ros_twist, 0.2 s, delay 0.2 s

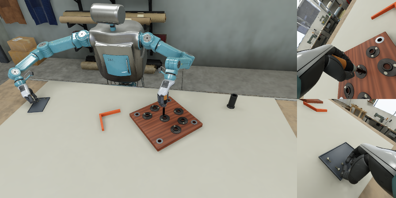R 538 -480 768, -16 27 -95, 86 52 0, 2, tips 18 34 107, 18 60 108, 6 44 74. L 577 409 888, 4 10 -99, -94 35 -1, 20, tips 14 -23 124, 24 -60 126, 6 -55 125. Base. Camera 1351 481 1550, -76 -16 -63, -18 98 -3

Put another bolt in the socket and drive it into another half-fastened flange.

right_twist: {linear: {x: -0.002, y: -0.001, z: -0.021}, angular: {x: 0.00, y: 0.00, z: 0.00}}
right_gripper: {position: 0.002}
right_thumb: {thumb_x: 0.000, thumb_y: 0.000, thumb_z: 0.000}
right_index: {index_x: 0.000, index_y: 0.000, index_z: 0.000}
right_middle: {middle_x: 0.000, middle_y: 0.000, middle_z: 0.000}
left_twist: {linear: {x: -0.005, y: 0.002, z: 0.009}, angular: {x: 0.00, y: 0.00, z: 0.00}}
left_gripper: {position: 0.005}
left_thumb: {thumb_x: 0.000, thumb_y: 0.000, thumb_z: 0.000}
left_index: {index_x: 0.000, index_y: 0.000, index_z: 0.000}
left_middle: {middle_x: 0.000, middle_y: 0.000, middle_z: 0.000}
cmd_vel: {linear: {x: 0.000, y: 0.000}, angular: {z: 0.00}}
